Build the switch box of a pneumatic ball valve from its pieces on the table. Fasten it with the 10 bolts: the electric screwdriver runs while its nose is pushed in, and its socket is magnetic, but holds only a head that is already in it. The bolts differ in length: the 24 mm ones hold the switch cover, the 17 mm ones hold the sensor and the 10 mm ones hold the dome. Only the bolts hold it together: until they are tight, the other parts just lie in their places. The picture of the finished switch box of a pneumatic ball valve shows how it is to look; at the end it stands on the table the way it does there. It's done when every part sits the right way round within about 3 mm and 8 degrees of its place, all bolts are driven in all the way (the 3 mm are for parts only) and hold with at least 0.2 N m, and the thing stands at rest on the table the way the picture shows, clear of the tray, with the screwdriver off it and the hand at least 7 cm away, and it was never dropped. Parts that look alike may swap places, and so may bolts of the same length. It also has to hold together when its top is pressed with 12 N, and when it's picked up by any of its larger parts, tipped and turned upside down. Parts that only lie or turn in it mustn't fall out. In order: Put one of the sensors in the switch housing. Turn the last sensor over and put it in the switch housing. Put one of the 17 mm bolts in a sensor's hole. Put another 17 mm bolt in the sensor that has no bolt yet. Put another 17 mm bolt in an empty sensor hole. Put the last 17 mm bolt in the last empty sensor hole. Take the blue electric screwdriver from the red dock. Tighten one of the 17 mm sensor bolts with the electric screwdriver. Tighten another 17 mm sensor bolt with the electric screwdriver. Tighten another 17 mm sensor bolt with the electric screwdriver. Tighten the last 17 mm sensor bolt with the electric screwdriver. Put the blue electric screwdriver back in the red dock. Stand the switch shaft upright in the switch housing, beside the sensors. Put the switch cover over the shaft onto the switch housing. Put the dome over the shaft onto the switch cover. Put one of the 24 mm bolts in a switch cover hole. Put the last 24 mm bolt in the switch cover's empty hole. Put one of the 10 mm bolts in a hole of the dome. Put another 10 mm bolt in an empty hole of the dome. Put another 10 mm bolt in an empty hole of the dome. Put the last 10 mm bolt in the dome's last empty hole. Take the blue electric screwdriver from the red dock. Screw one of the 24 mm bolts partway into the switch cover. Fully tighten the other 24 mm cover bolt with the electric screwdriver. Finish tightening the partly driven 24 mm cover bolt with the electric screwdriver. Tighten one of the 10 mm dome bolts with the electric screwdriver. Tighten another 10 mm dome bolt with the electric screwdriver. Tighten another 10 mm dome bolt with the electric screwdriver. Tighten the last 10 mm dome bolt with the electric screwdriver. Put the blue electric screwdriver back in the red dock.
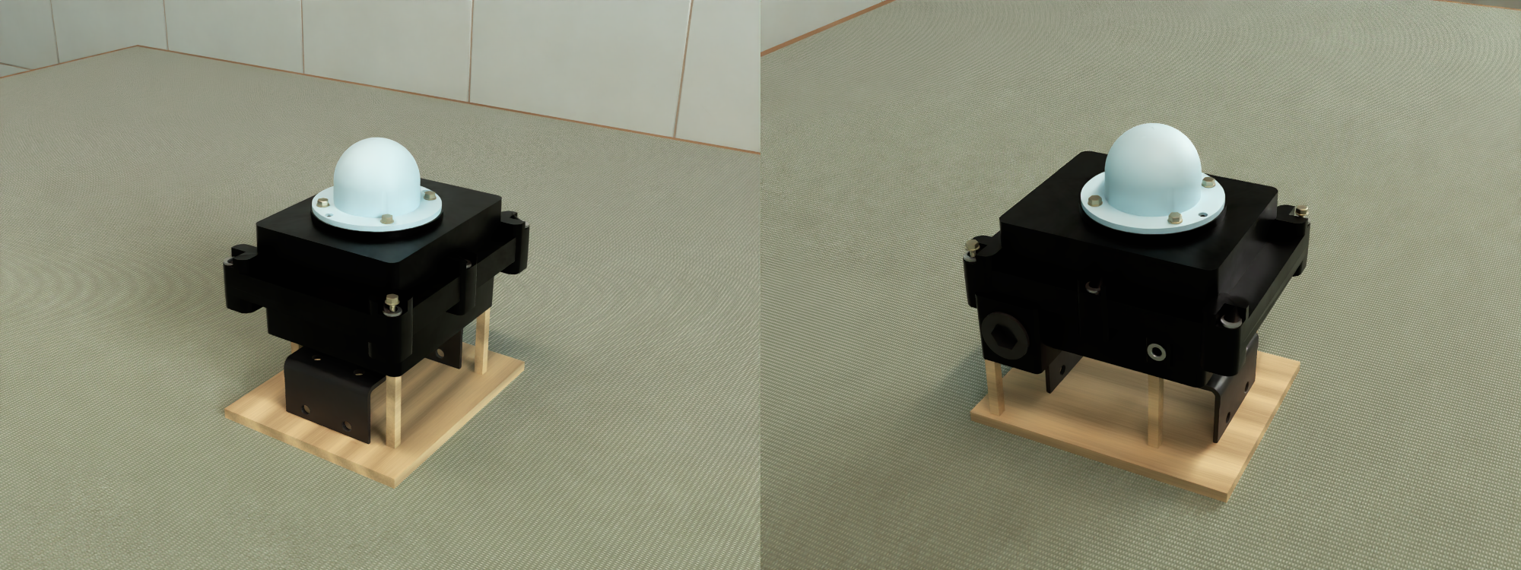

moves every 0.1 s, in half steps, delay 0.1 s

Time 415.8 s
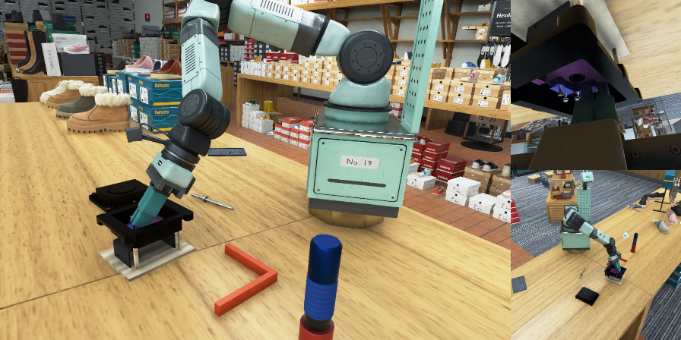C518 R451574396452583474547500412006e476471473

hold
hold
hold
hold
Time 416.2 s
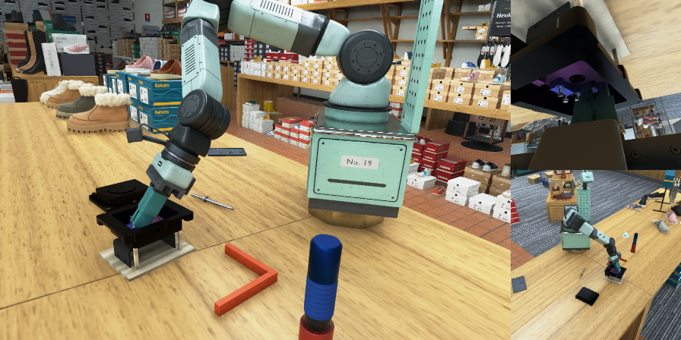C518 R451574396452583474547500412006e476471473

hold
Re510464465
hold
R500500500
hold
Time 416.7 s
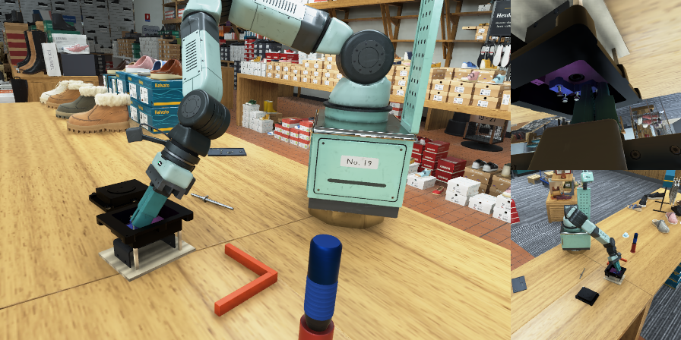C518 R451574396451583474547500412006e477467469

hold
hold
hold
hold
